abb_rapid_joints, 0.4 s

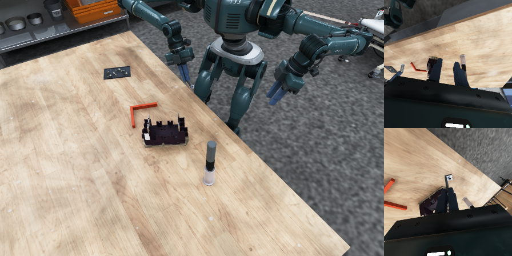R joints 96 31 -99 117 -94 57 -116, 397 10 956, 12 42 -90, -41 85 34, 4. L joints 77 89 -60 109 105 -86 152, 403 393 1048, 25 -29 -92, 77 64 0, 28. Torso joints 380. Base. Camera 1113 580 1654, -53 -40 -75, -60 80 0
T_ROB_R: MoveAbsJ [96.0,31.2,-98.8,116.5,-93.8,56.8,-116.0], vmax, fine, tool0;
T_ROB_R: g_MoveTo 4.1;
T_ROB_L: MoveAbsJ [76.5,88.9,-60.4,109.5,105.5,-85.6,152.1], vmax, fine, tool0;
T_ROB_L: g_MoveTo 27.8;
Set_torso [379.7];
Set_base [0.0,0.0,0.0];

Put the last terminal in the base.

T_ROB_R: MoveAbsJ [97.0,15.6,-101.6,98.5,-100.5,56.2,-125.3], vmax, fine, tool0;
T_ROB_R: g_MoveTo 0.0;
T_ROB_L: MoveAbsJ [76.7,88.8,-60.2,109.3,105.6,-86.0,152.2], vmax, fine, tool0;
Set_torso [377.3];
